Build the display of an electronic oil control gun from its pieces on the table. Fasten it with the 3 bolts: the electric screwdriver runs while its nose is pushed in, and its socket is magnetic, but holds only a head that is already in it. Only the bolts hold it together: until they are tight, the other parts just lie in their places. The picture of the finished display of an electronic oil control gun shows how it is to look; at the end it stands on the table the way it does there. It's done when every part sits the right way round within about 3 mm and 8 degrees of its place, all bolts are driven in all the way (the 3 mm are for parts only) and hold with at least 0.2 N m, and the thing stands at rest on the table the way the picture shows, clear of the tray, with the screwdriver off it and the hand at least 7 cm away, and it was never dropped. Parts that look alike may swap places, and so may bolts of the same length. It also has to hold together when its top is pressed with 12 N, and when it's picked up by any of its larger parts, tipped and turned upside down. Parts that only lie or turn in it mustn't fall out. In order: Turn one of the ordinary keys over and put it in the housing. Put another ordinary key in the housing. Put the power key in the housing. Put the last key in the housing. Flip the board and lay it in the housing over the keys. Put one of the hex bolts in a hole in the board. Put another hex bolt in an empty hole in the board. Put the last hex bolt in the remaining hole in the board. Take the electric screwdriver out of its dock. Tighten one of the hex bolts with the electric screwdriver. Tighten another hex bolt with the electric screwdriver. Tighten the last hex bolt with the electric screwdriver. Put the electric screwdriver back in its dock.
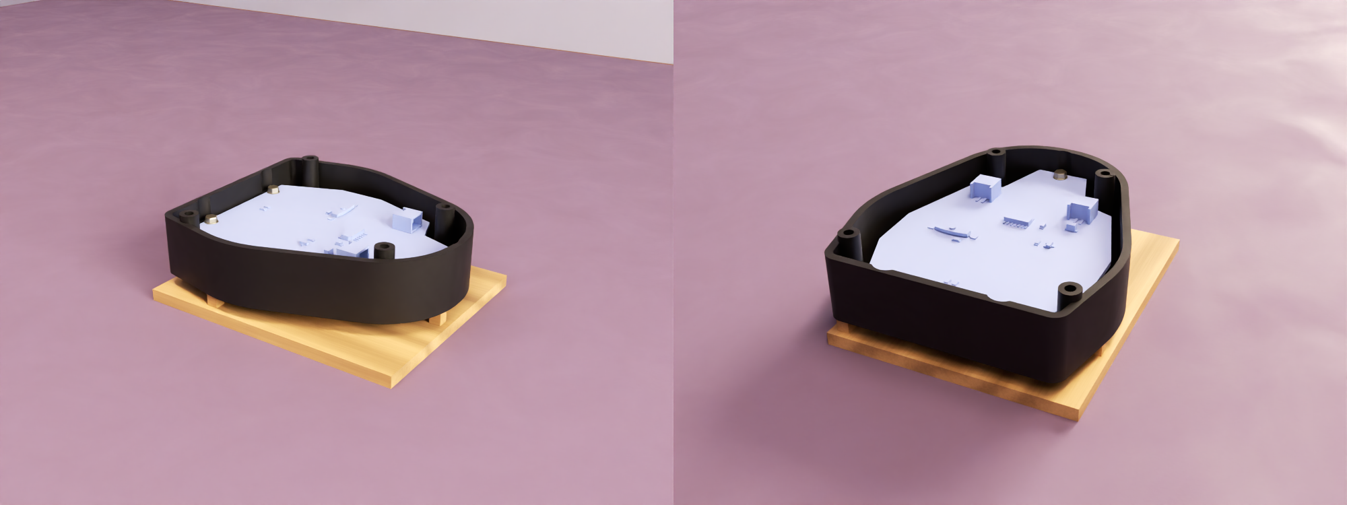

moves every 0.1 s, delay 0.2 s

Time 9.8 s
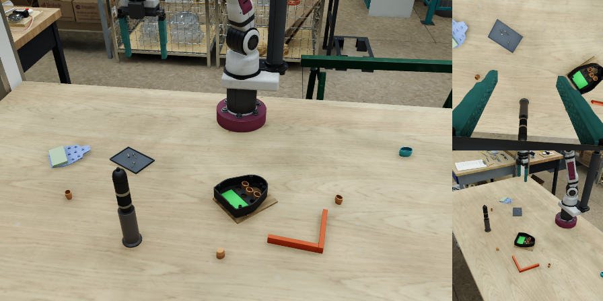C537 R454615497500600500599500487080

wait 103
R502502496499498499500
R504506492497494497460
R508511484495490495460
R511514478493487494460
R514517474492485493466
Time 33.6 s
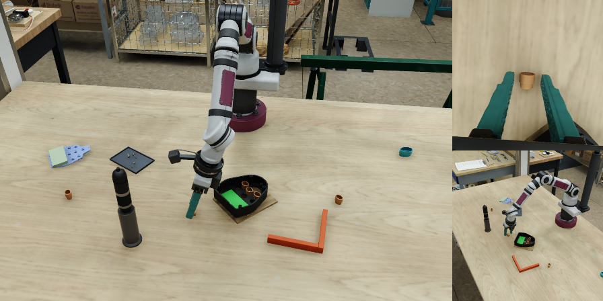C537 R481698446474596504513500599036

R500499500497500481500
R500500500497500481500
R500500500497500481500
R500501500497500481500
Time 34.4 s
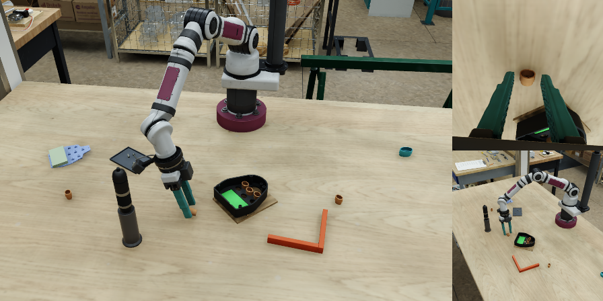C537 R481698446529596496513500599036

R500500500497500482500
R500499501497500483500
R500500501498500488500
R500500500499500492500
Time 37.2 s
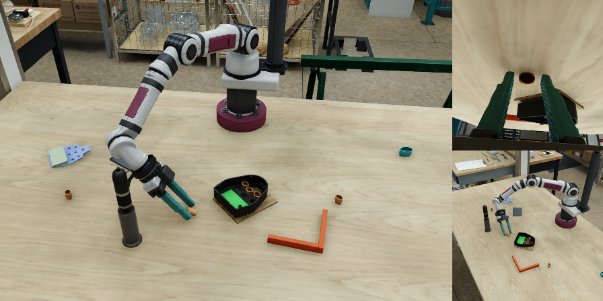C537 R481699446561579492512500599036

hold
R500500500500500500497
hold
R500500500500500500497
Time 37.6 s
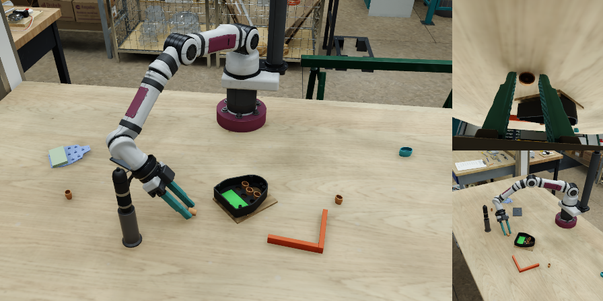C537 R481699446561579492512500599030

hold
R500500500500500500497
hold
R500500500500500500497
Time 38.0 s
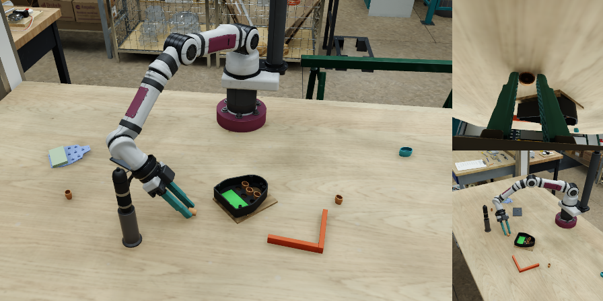C537 R481699446561579492512500599024

hold
R500500500500500500497
R500500500500500500497
R500500500500500500497
R500500500500500500497
R500500500500500500497
R500500500500500500497
R500500500500500500497
R500500500500500500497
R500500500500500500497
R500500500500500500497
R500500500500500500497
R500500500500500500497
R500500500500500500497
R500500500500500500497
R500500500500500500497
R500500500500500500497
R500500500500500500497
R500500500500500500497
R500497500500500500497
R501492499500500500497
R501484499
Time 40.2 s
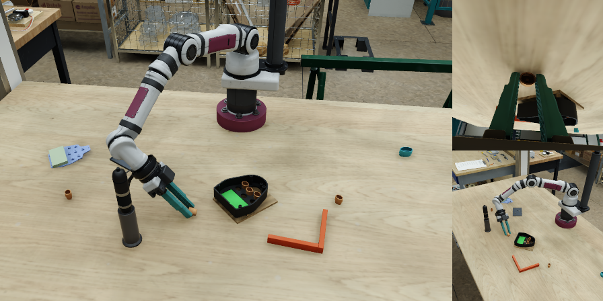C537 R481699446561579493512500599021

R500475500501499500500
R502474502504498502500
R505480503507496505500
R508487504510494508497
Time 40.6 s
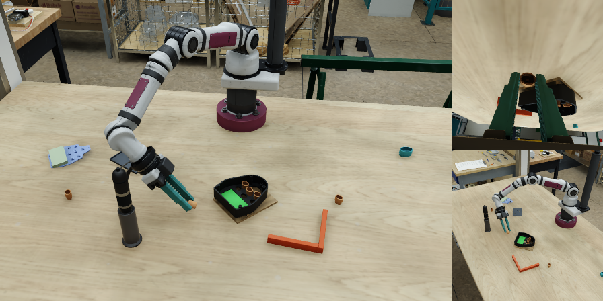C537 R481691446560580493511500599021

R509491504512493510497
R511494504513492511497
R512496504512492512497
R512497503511491513497
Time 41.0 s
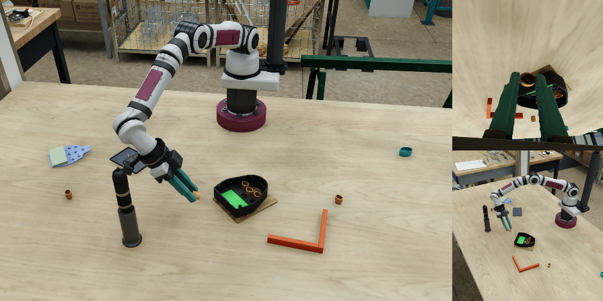C537 R485686447549586510504486599021

R511496503509491514497
R511496503508491515497
R511497503507491515497
R511497504506490515497
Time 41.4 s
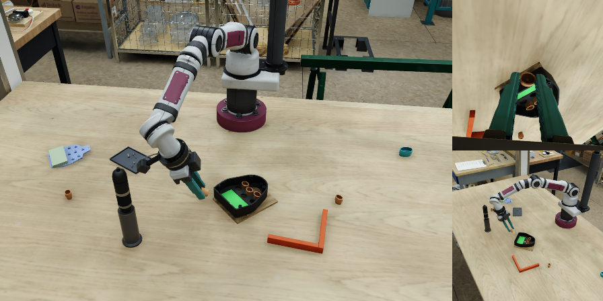C537 R489684449529591528496472596021

R511497504505490515497
R511497504504489515497
R511497504503489515497
R512497504501489515497
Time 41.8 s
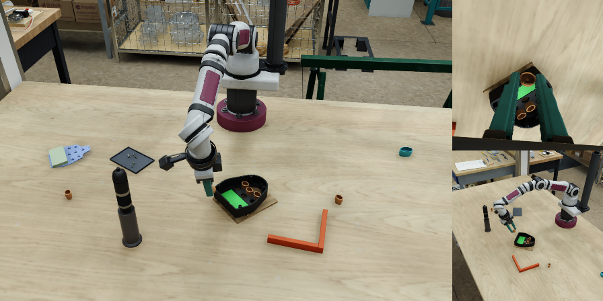C537 R494683450504593538490463592021

R512498504500488515497
R512498505499487514497
R513498505498487514497
R513499504497487513497
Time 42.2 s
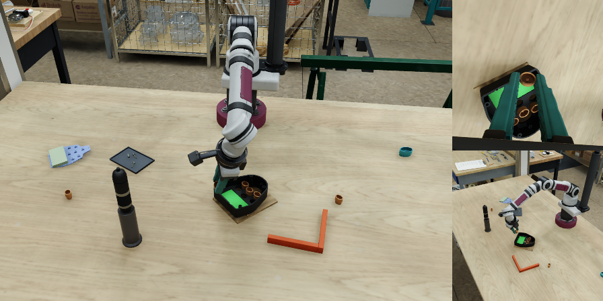C537 R499682452477590536483459590021

R512500504496487512497
R512500504495486511497
R513500504494485510497
R513500504494485509497
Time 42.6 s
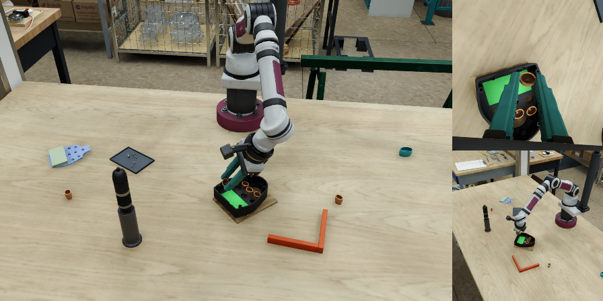C537 R504682454454585525473460588021

R512500505493485508497
R512500505493485507497
R512500504493484506497
R512501504493484505497
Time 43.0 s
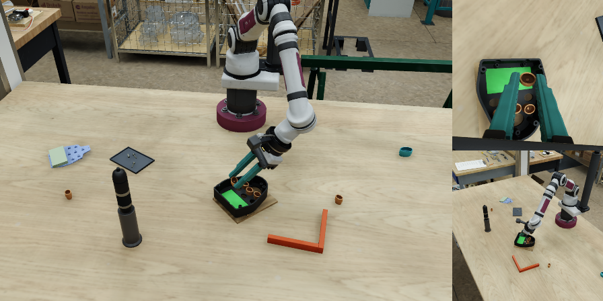C537 R509682456440580504459465584021

R511501505493484504497
R510503505494486503497
R507508503496491501497
R503510501498495500497
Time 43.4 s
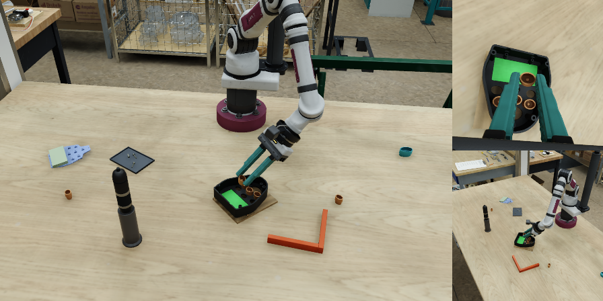C537 R514682457436575481442470576021

R501506500500498500497
R500501500500500500497
R500500500500500500497
R500500500500500500497
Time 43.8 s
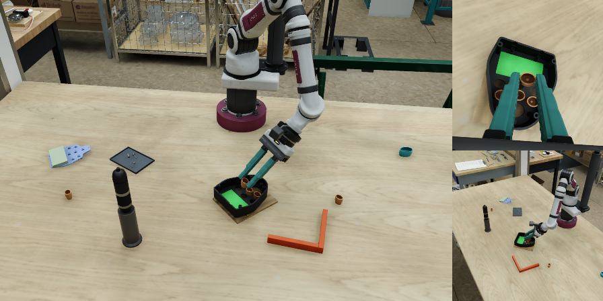C537 R516685458437573474437471572021

R500500500500500500497
R500500500500500500497
R500500500500500500497
R500500500500500500497
R500500500500500500497
R500500500500500500497
R500502499500500500497
R500508498500501500497
R499512498500501500497
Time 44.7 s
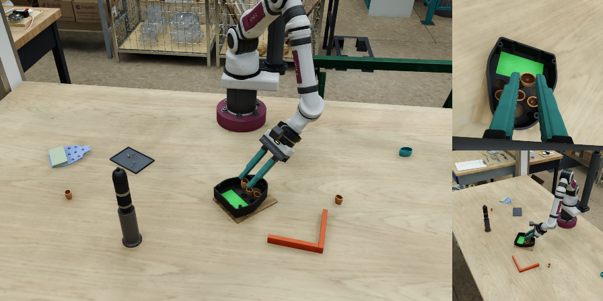C537 R516685458437573474437471572021

R499513499500500500497
R500511500500500500497
R500509501
R500505501
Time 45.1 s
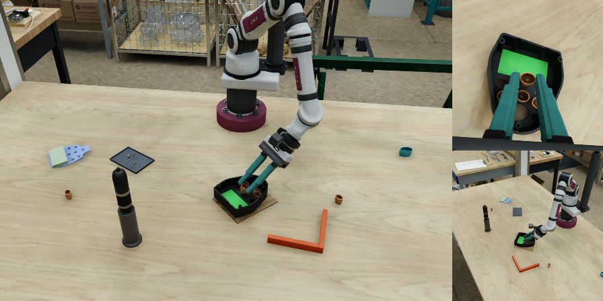C537 R515690457437573475438471573021

hold
hold
R500500500
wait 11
R500502500500499500497
R500504500500499499497
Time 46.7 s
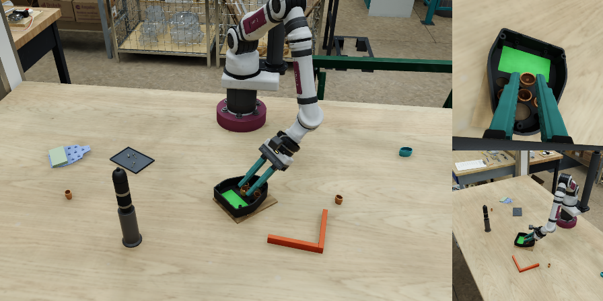C537 R515692458437573475438471573021

R501505500500499499497
R501504500
R500502500499500499500
R500501500498500498500
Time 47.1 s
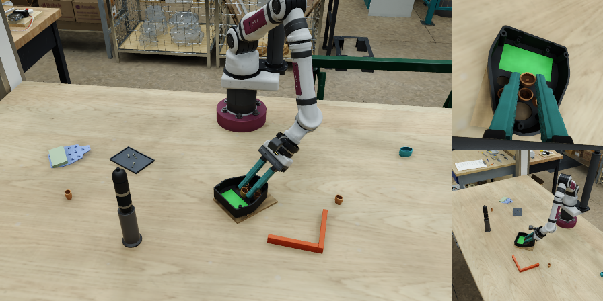C537 R516693458438574474437472572021

R500501500496500497500
R500501500493500496500
R499501500491500495500
R499501501491500494500
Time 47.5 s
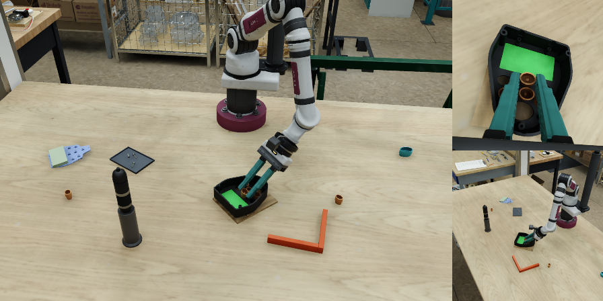C537 R516694458440575471436477573021

R499501501492500494500
R499501501493500495500
R500501501496500497500
R500501500
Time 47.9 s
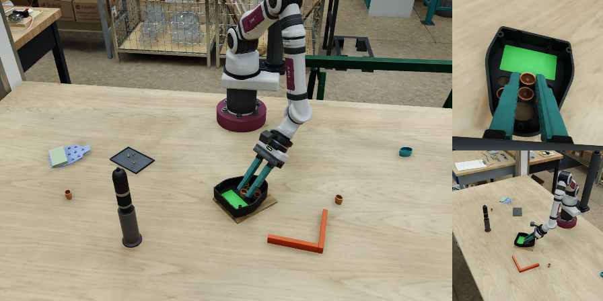C537 R515694458447575462435492575021

R500501500
hold
hold
R500500500500500499497
R500500500500500499497
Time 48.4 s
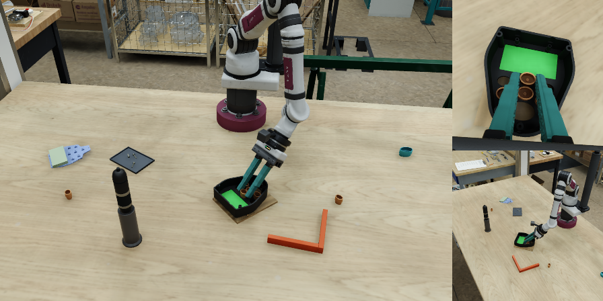C537 R515695458448575460435495575021

R500500500500500500497
hold
R500500500500500500497
R500500500500500500497
R500500500500500500497
R501500500500500500497
R500500500500500500497
R500500500500500500497
R500500500500500500504
hold
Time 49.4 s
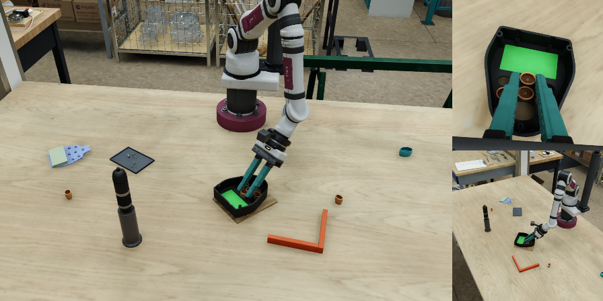C537 R515695458448576460435495575021

hold
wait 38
R500497500
R500492500
R500485500
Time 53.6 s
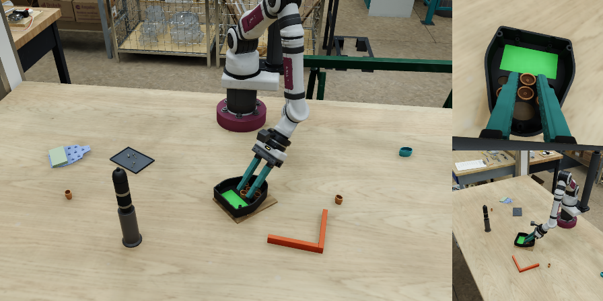C537 R515695458448576460435495575025

R502477500499502499500
R506475500498505498500
R513482499497510496500
R518490499496514494500
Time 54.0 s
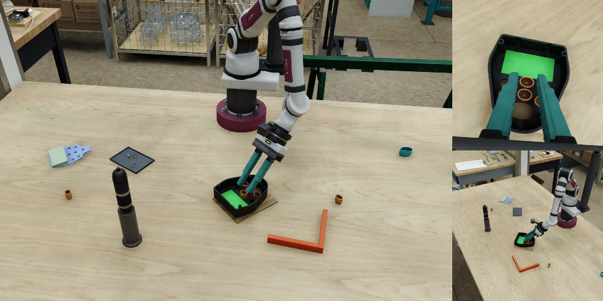C537 R516689458449576460435496576025

R522495499495516493500
R524497499495516492504
R524498499495517492500
R524498499495517491500
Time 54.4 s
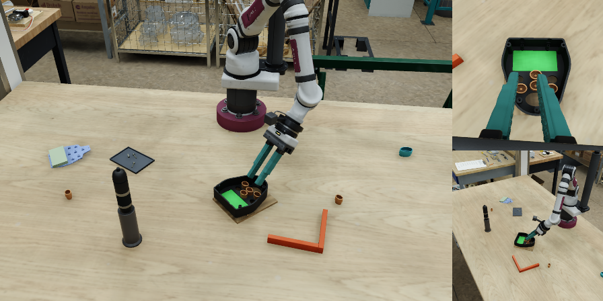C537 R523683458448578465450505586025

R524499500495517491500
R524500501496517491500
R524500500496516490500
R523501499497516490500
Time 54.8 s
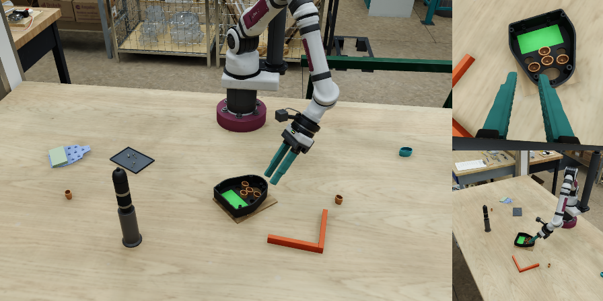C537 R533682458450582472474517595029

R523502499497517490500
R524502499497516490500
R524502499497516490500
R524503499498516490500
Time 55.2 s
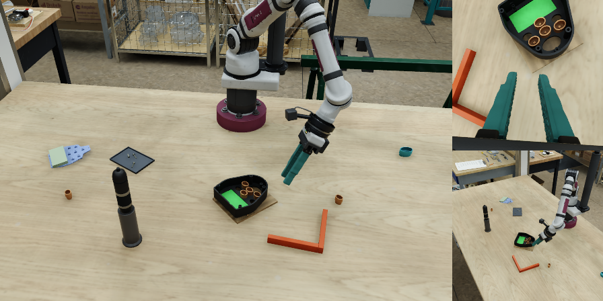C537 R543683458455587480501523597029

R524505499498516489500
R524506499498516489500
R524506499499516489500
R525506499500516488500
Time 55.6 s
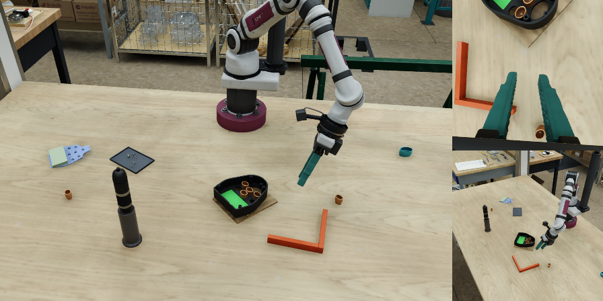C537 R553684458464592486527525593029

R525507498500516488500
R524508498500516488500
R524508499500516488500
R524509499501515488500
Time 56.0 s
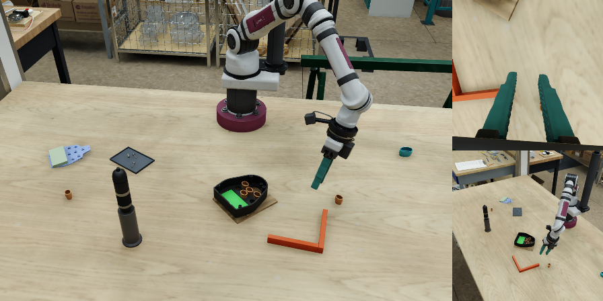C537 R564687457476597493552519583029

R524509499501514488500
R521507499501512489500
R516505499501509491500
R509503499501505494500
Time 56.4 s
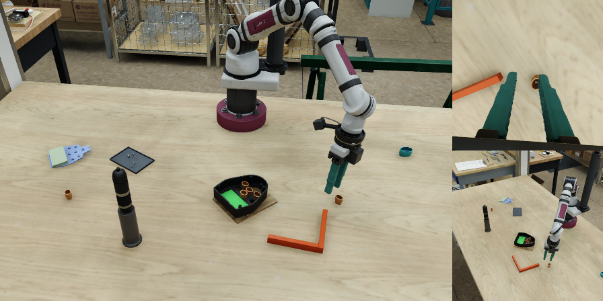C537 R574690457491600498572508569029

R504502500
R501501500500501499500
hold
hold
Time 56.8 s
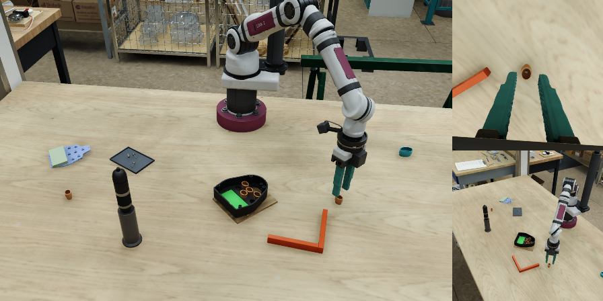C537 R579692457500600499578500563029

hold
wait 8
R499504499
R499511498
R499513498
